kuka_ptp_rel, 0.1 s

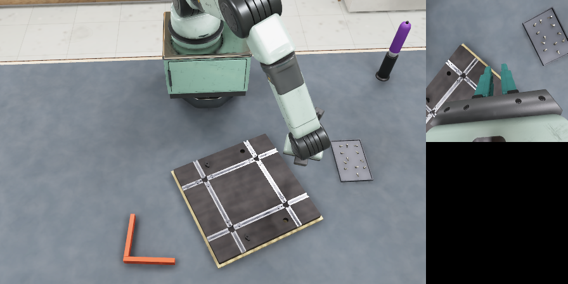R joints -17 56 16 95 9 51 39, 353 245 103, -45 14 -88, 29 96 0, 20. Camera 1001 -31 1071, -58 3 -81, 5 100 0

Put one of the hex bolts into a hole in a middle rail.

PTP_REL {A1 0.32, A2 1.35, A3 0.83, A4 -1.80, A5 2.43, A6 1.08, A7 1.58}
